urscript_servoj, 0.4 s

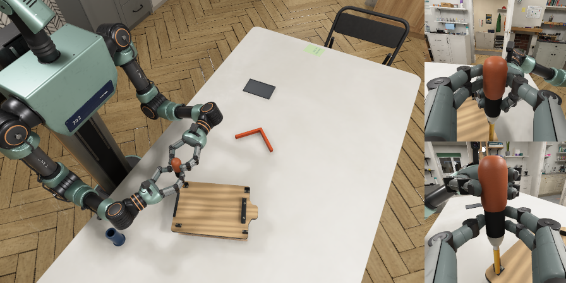R joints 1 2 108 85 -72 21, 493 -24 217, 32 95 0, 95 -32 0, 23, tips 0 -20 144, 12 19 146, -12 19 146. L joints 17 -3 99 84 -91 27, 495 -14 264, 1 -100 -4, -100 -1 1, 27, tips 0 22 145, 12 -23 146, -12 -23 146. Torso joints 671. Base. Camera 869 -334 1088, -32 46 -83, 86 51 -5
servoj([0.0259, 0.0316, 1.8860, 1.4879, -1.2490, 0.3584]) # right
rq_move(209) # right
set_thumb([0.000, -0.020, 0.144]) # right
set_index([0.012, 0.019, 0.146]) # right
set_middle([-0.012, 0.019, 0.146]) # right
servoj([0.2978, -0.0587, 1.7272, 1.4732, -1.5859, 0.4657]) # left
rq_move(200) # left
set_thumb([0.000, 0.022, 0.145]) # left
set_index([0.012, -0.023, 0.146]) # left
set_middle([-0.012, -0.023, 0.146]) # left
set_torso([0.671])
set_base([0.000, 0.000, 0.0000])

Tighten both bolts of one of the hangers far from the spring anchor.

servoj([0.0269, 0.0250, 1.8846, 1.4824, -1.2512, 0.3574]) # right
rq_move(240) # right
set_thumb([0.000, 0.010, 0.129]) # right
set_index([0.012, -0.006, 0.134]) # right
set_middle([-0.012, -0.006, 0.135]) # right
servoj([0.2986, -0.0535, 1.7260, 1.4784, -1.5850, 0.4640]) # left
rq_move(229) # left
set_thumb([0.000, -0.011, 0.129]) # left
set_index([0.012, 0.003, 0.136]) # left
set_middle([-0.012, 0.005, 0.134]) # left
set_base([0.000, 0.000, -0.0002])
